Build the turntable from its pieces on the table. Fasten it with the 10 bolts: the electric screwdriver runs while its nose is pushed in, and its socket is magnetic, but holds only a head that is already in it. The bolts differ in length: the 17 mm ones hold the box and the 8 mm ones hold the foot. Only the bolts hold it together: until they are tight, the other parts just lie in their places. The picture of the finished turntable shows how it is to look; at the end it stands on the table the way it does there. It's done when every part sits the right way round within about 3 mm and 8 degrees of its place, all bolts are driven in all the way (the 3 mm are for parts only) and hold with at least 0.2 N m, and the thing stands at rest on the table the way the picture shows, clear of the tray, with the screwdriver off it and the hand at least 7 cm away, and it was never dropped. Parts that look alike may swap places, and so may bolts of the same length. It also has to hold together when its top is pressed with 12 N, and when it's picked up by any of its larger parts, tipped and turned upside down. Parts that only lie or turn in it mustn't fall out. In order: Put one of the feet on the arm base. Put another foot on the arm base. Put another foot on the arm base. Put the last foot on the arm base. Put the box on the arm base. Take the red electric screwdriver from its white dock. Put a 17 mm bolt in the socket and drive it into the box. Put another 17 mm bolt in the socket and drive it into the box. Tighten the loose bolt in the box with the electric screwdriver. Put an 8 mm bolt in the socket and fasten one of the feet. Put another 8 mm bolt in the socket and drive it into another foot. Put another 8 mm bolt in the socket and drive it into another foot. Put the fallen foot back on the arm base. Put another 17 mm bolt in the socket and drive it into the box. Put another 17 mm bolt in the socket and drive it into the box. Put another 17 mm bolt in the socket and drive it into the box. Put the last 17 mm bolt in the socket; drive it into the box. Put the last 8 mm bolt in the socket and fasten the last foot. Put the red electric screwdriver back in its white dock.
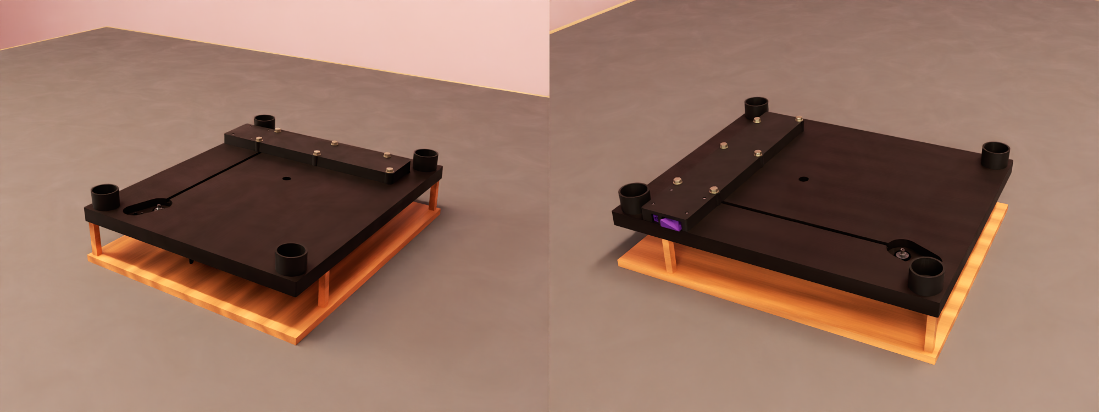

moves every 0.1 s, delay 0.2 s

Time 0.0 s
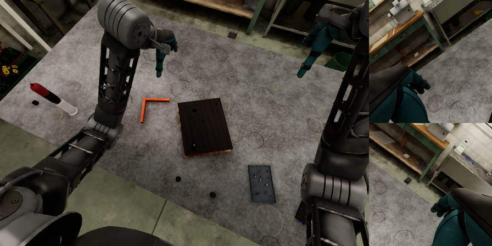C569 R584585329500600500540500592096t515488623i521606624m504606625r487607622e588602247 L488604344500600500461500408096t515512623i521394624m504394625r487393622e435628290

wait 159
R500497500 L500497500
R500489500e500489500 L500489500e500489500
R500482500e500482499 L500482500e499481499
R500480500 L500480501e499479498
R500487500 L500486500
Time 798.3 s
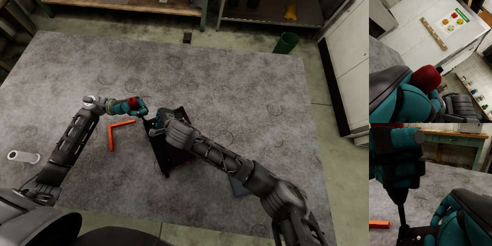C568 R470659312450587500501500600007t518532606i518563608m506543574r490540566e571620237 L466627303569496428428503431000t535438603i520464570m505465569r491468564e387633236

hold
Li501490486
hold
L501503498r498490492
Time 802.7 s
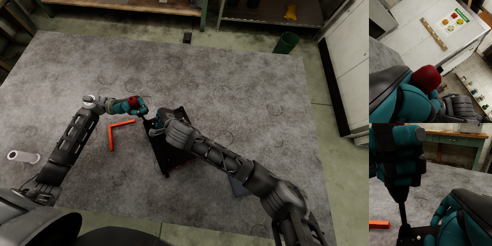C568 R470659312450587500501500600007t518532606i518563608m506543574r490540566e572620238 L466627304569496428428503430000t535438603i520464570m506465569r491468564e387633236

L500499500499500500500r500490491
hold
hold
L500500499500500500500
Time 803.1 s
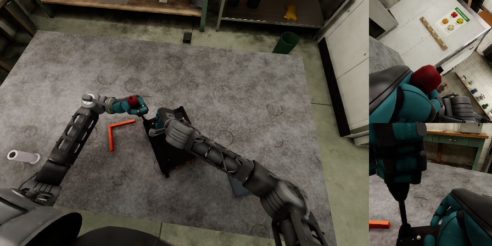C568 R470659311450587500501500600007t518532606i518563608m506543574r490540566e571620238 L466626304569497428428503431000t535438603i520464570m506465569r491468564e387632237

hold
hold
hold
hold
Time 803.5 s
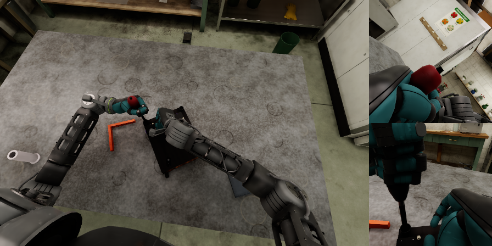C568 R470659311450587500501500600007t518532606i518563608m506543574r490540566e571620238 L466626304569497428428503431000t535438603i520464570m506465569r491468564e387632237

hold
L499496501
L499492502
L500489502r499490490
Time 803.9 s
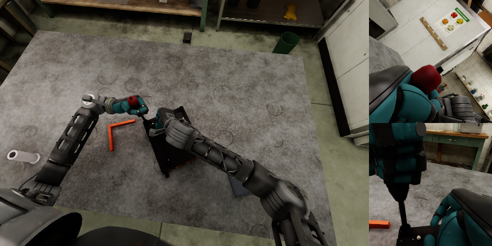C568 R470659311450587500501500600007t518532606i518563608m506543574r490540566e571620238 L466626304569496428428503431000t535438603i520464570m506465569r491468564e387632237

L501490502
L501493502
hold
hold
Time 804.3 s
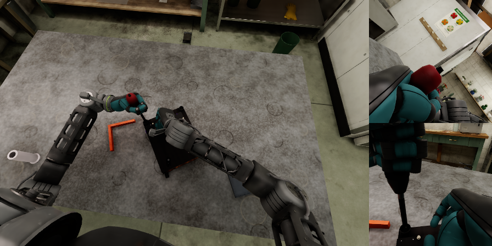C568 R470659311450587500501500600007t518532606i518563608m506543574r490540566e571620238 L466622304569496428428503431000t535438603i520464570m506465569r491468564e386632238

hold
hold
hold
hold
Li502491486
Lr499490491
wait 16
Li501490486
hold
hold
hold
hold
hold
hold
hold
hold
hold
hold
hold
hold
hold
Lm499492489
hold
hold
hold
Lm500492489
hold
L500501499
L499503499
L499503499
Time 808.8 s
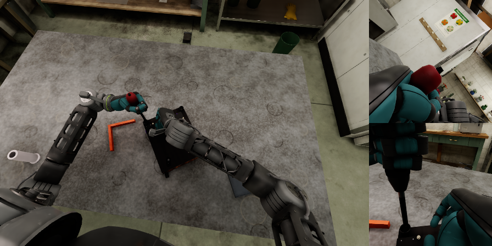C568 R470659311450587500501500600007t518532606i518563608m506543574r490540566e571620238 L466622304569496428428503431000t535438603i520464570m505465569r491468564e386632238

hold
L500501500
L500502500
L500503500
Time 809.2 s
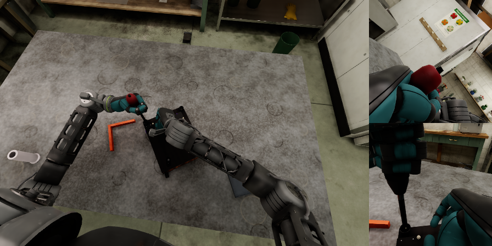C568 R470659311450587500501500600007t518532606i518563608m506543574r490540566e571620238 L466623304569496428428503431000t535438603i520464570m505465569r491468564e386632237

L500504501
L500504501m501492489
L500504501
L499503501
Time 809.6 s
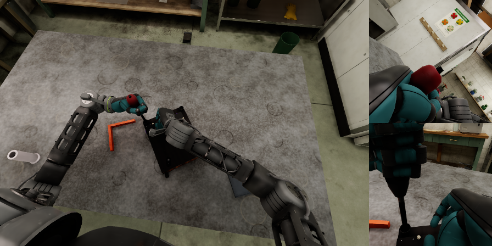C568 R470659311450587500501500600007t518532606i518563608m506543574r490540566e571620238 L466624304569496428428503431000t535438603i520464570m505465569r491468564e386632237

L499502501
L500499500i502491485
Lm500492489
hold
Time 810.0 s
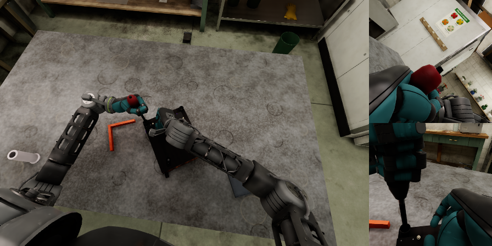C568 R470659311450587500501500600007t518532606i518563608m506543574r490540566e571620238 L466626304569496428428503431000t535438603i520464570m506465569r491468564e387633237

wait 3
Lm499492489
Li501490486
hold
hold
L500499501501499501500
L500499501501498501500
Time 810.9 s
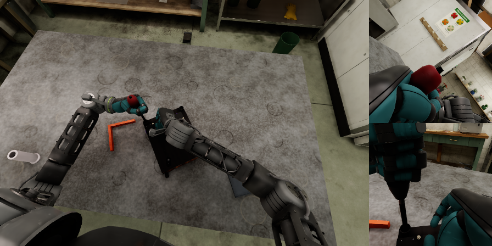C568 R470659311450587500501500600007t518532606i518563608m506543574r490540566e571620238 L466625304569496428428503431000t535438603i520464570m505465569r491468564e387633237

L500499501500498500500m500492489
hold
L501500500
L501501500501499501500
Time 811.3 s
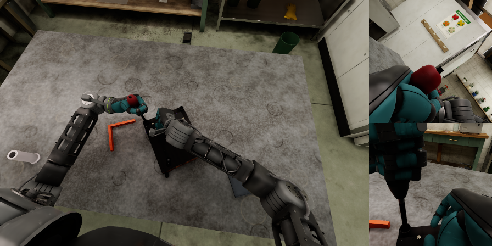C568 R470659311450587500501500600007t518532606i518563608m506543574r490540566e571620238 L466625305571496429429503429000t535438603i520464570m505465569r491468564e387633237

hold
hold
L500501501
hold
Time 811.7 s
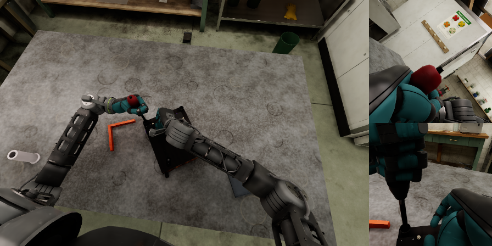C568 R470659311450587500501500600007t518532606i518563608m506543574r490540566e571620238 L466626305571496430430503429000t535438603i520464570m505465569r491468564e387633236

L500499500
hold
hold
hold
hold
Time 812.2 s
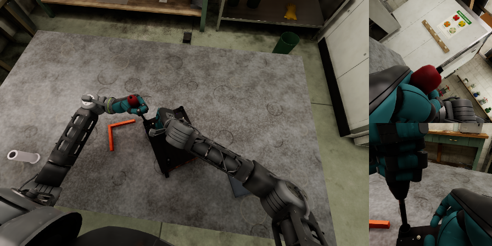C568 R470659311450587500501500600007t518532606i518563608m506543574r490540566e571620238 L466626305571496430430503429000t535438603i520464570m505465569r491468564e387633236

Lm501492489
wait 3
Lm500492489
L499500500500501500500
L499499499500503500500
L499499499501503501500
hold
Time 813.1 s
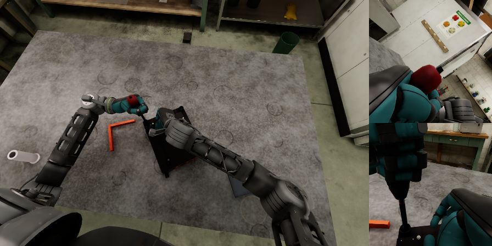C568 R470659311450587500501500600007t518532606i518563608m506543574r490540566e571620238 L466625305571496429429503429000t535438603i520464570m506465569r491468564e387633236

hold
L500500500
L500501500
Lm499492489
L500499500
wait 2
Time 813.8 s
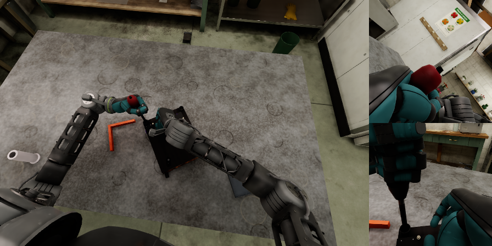C568 R470659311450587500501500600007t518532606i518563608m506543574r490540566e571620238 L466626304569497428428503431000t535438603i520464570m505465569r491468564e387633237

hold
hold
Lm500492489
L500500500
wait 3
L501499500500499500500
L501498500500498500500
L500498500500498500500
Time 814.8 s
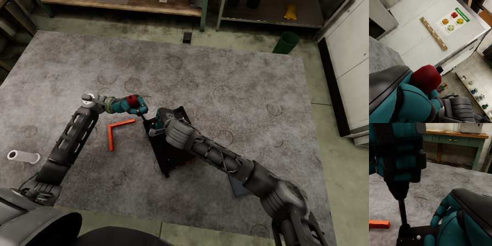C568 R470659311450587500501500600007t518532606i518563608m506543574r490540566e571620238 L466626304569496428428503431000t535438603i520464570m505465569r491468564e387633237

hold
hold
L500500501m501492489
hold
L500501501r500490490
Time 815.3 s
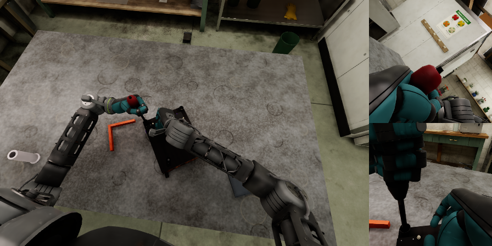C568 R470659311450587500501500600007t518532606i518563608m506543574r490540566e571620238 L466625304571496429429503429000t535438603i520464570m505465569r491468564e387633236

L500501500
L500501500501499501500i502490487m500492489
L500501500
L500502500
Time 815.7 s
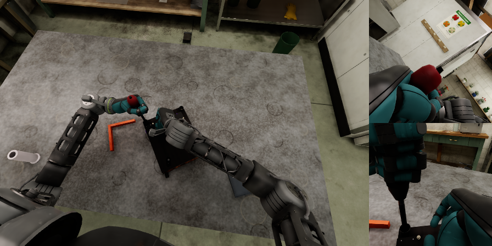C568 R470659311450587500501500600007t518532606i518563608m506543574r490540566e571620238 L466626304571496429429503429000t535438603i520464570m506465569r491469564e387633236

L500499500
L500499500
Lr499490491
Lm499492489
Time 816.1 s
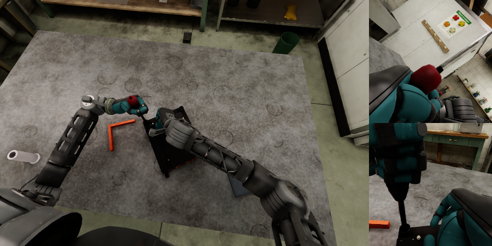C568 R470659311450587500501500600007t518532606i518563608m506543574r490540566e571620238 L466626304571497430430503429000t535438603i520464570m506465569r491468564e387633235

Li501490486
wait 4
Lr499490491
L500500499m500492489
L500499497
L500499497
hold
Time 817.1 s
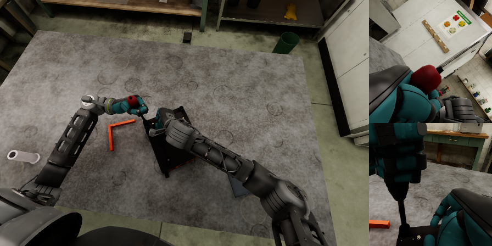C568 R470659311450587500501500600007t518532606i518563608m506543574r490540566e571620238 L466626304571496430430503429000t535438603i520464570m505465569r491468564e387633235

L500500500
hold
L500501500
L500501501
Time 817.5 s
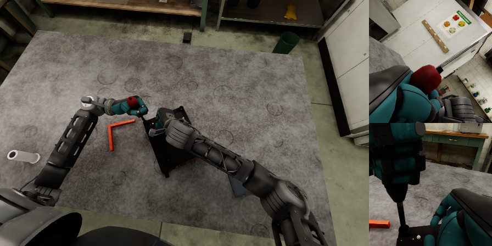C568 R470659311450587500501500600007t518532606i518563608m506543574r490540566e571620238 L466626303571496430430503429000t535438603i520464570m505465569r491468564e387633235

L500502501
hold
L500499500
hold
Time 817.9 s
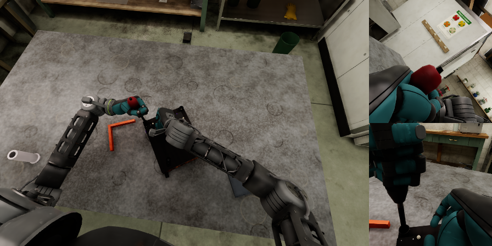C568 R470659311450587500501500600007t518532606i518563608m506543574r490540566e571620238 L466626303571496430430503429000t535438603i520464570m505465569r491468564e387633235

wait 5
Lm501492489
hold
L500500501
L499500501
L499501501m500492489
L500501502
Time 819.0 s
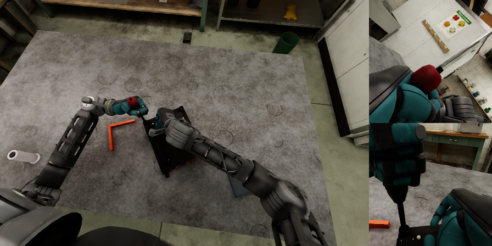C568 R470659311450587500501500600007t518532606i518563608m506543574r490540566e571620238 L466626304571496430430503429000t535438603i520464570m506465569r491468564e387633235

L502501502
L504501500
L504500497
L502501495
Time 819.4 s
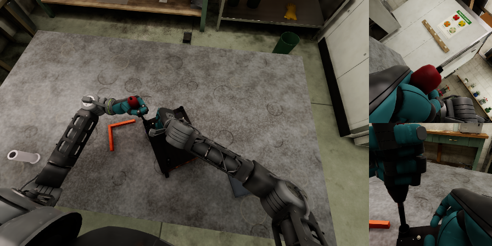C568 R470659311450587500501500600007t518532606i518563608m506543574r490540566e571620238 L466627304571497430430503429000t535438603i520464570m506465569r491468564e387633235

L499500494m499492489
L496500497
L495499501
L497499504
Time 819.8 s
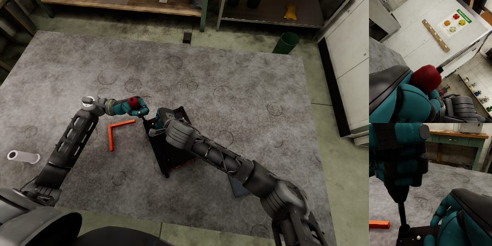C568 R470659312450587500501500600007t518532606i518563608m506543574r490540566e571620238 L467627303571498430430503429000t535438603i520464570m506465569r491468564e387633234

L501499505
L503500503
L504500500
L503500498
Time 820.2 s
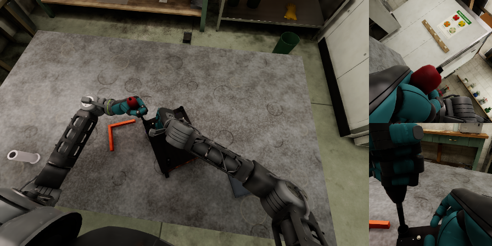C568 R470659311450587500501500600007t518532606i518563608m506543574r490540566e571620238 L466626304571496430430503429000t535438603i520464570m505465569r491468564e387633235

L501500497m500492489
L499500497
L497500499r498490490
hold
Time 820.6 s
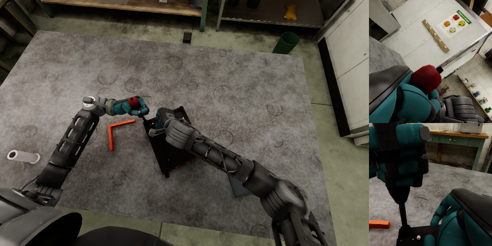C568 R470659311450587500501500600007t518532606i518563608m506543574r490540566e571620238 L467627303571497430430503429000t535438603i520464570m505465569r491468564e387633235

L499500502r499490490
Li502491485
hold
hold
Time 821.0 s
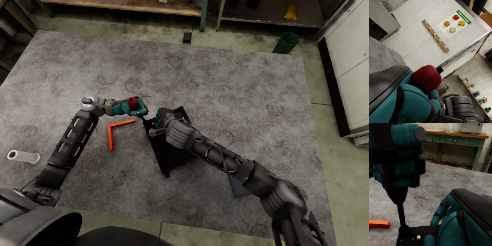C568 R470659311450587500501500600007t518532606i518563608m506543574r490540566e571620238 L466627303571496430430503429000t535438603i520464570m505465569r490469564e387633234

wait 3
Le520513496
Lm501492489
L502500500
Li501490486
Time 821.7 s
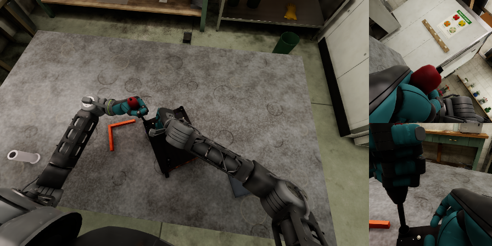C568 R470659312450587500501500600007t518532606i518563608m506543574r490540566e572620238 L466627303571496430430503429000t535438603i520464570m505465569r491469564e390635234

hold
L500500501500501499500m500492489
L500501501
L499502500
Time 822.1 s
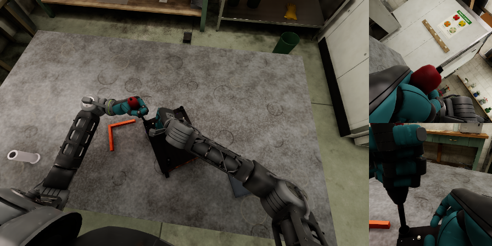C568 R470659311450587500501500600007t518532606i518563608m506543574r490540566e572619238 L467627303571496430430503429000t535438603i520464570m506465569r491469564e392636233

L499503500499500499500r499490491
L500504500
hold
Lm499492489
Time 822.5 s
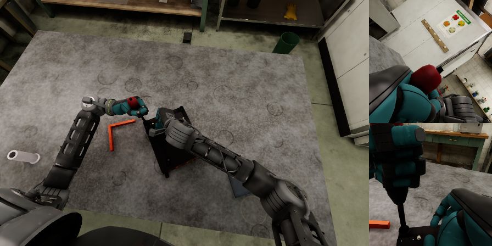C568 R470659311450587500501500600007t518532606i518563608m506543574r490540566e572620238 L466627303571495430430503429000t535438603i520464570m506465569r491469564e392636233

L500503499
hold
L501503500
L501503500
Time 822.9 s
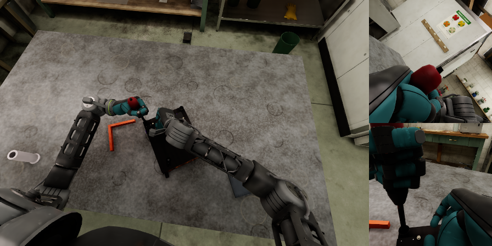C568 R470659312450587500501500600007t518532606i518563608m506543574r490540566e572620238 L466627303571495430430503429000t535438603i520464570m505465569r491469564e393636233

L500503499
L500504499r500489491
hold
hold
